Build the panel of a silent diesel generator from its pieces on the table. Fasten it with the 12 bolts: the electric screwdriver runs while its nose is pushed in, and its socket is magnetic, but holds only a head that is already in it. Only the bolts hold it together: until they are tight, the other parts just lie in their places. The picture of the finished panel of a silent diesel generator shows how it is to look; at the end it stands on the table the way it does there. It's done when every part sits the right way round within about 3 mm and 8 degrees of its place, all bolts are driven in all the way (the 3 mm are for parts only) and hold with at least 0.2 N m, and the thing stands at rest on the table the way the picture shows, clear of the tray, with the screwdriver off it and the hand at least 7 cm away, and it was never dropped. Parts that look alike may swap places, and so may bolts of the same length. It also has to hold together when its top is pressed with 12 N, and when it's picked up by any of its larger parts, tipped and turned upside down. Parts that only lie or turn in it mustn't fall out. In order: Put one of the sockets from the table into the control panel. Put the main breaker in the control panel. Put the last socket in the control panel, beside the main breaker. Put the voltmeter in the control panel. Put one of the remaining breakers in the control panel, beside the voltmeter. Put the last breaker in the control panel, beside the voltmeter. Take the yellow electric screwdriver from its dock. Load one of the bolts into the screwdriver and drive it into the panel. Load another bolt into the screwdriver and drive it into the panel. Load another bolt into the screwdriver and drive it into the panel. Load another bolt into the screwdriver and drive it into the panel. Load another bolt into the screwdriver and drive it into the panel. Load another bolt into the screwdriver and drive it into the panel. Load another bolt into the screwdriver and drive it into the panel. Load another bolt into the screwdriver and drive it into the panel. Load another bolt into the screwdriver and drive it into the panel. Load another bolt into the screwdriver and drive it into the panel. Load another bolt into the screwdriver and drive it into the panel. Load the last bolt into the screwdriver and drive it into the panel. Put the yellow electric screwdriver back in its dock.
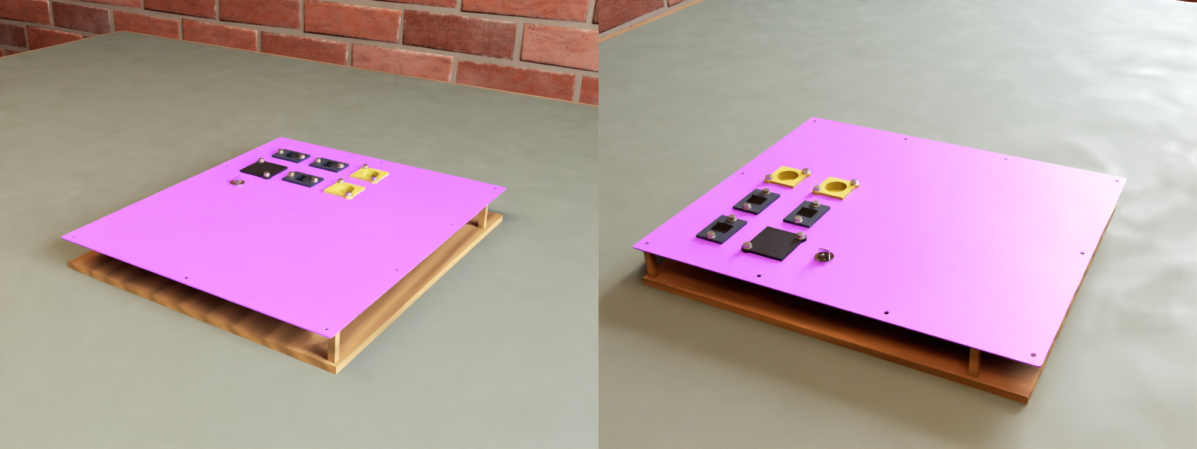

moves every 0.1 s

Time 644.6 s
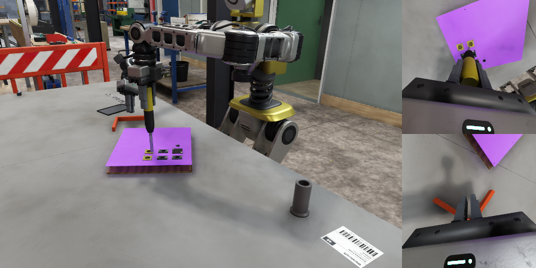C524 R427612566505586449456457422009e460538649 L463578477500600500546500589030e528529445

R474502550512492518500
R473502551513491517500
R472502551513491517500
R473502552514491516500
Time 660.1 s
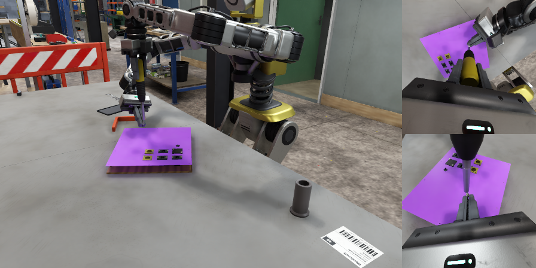C524 R450608512534557425418479447002e444552620 L451563512500600500546500589030e509520470

R500499500 L497504501
L499503501
L500502500
L500501500
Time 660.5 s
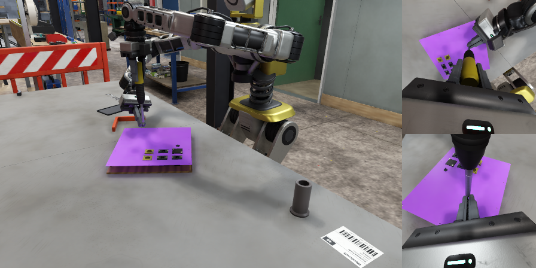C524 R450607513534557425418479447002e444551620 L451565512500600500546500589030e508521471

L501501500
L502501501
hold
R500499500501500498500 L501500501
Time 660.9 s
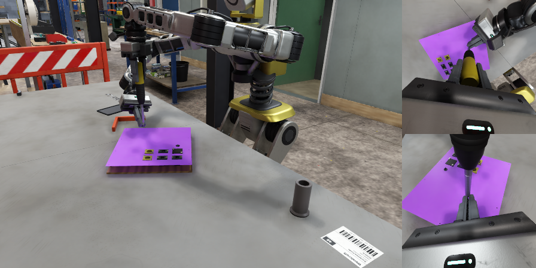C524 R450608513534557425418479447002e444551620 L451566513500600500546500589030e508521470

R501499501504500495500e497494494
R501499501507500491500
R501499501509500489500
R501499501508500490500 L500501500
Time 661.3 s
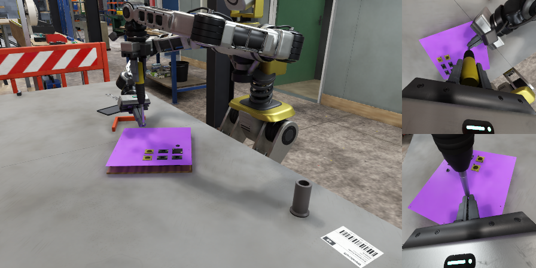C524 R451608513541560431417494445002e443549617 L451565513500600499546501589030e508521470

R500499501505500495500 L499500500
L499500500501493500500
R500499500 L500500499500474500500
L500500498500457500500
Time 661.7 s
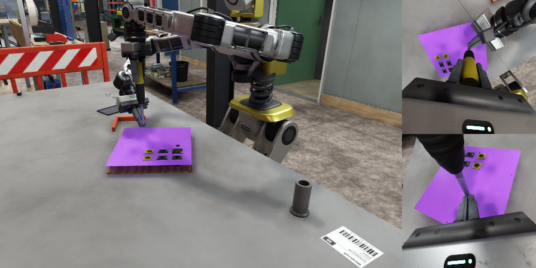C524 R451608513544561434416500445002e442549615 L451565513500600500531500595030e508520470

L500500498500449500500
L500500498500448500500
L500500499500448500500
L501501499500460500500
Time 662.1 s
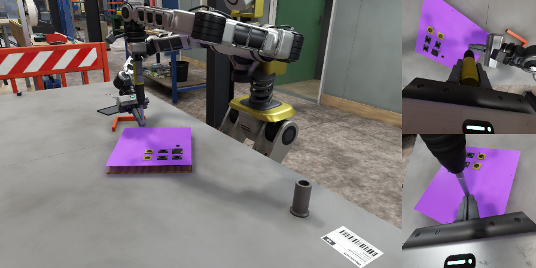C524 R451607513544561434416500445002e442549615 L451566512500600500458500591030e509519470

L500500501500498500500
L500500501500534500500
L500500502500550501500
L500499502500553501500
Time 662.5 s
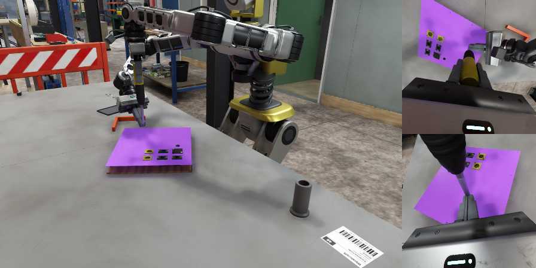C524 R451608513544561434416500445000e442549616 L451566512500600500485500599030e509520470

L500499502500553500500
L500499502500546500500
L500500501501527500500
hold
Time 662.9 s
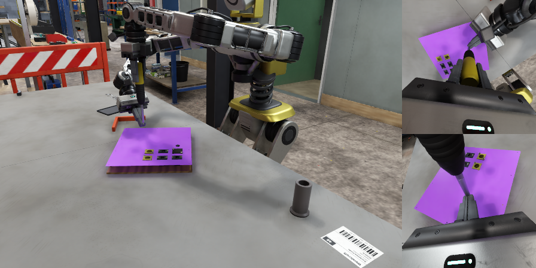C524 R451608513544561434416500445001e442549616 L451566513500600500545500589030e508521470

hold
L500499500
hold
hold
R500500500500500500514
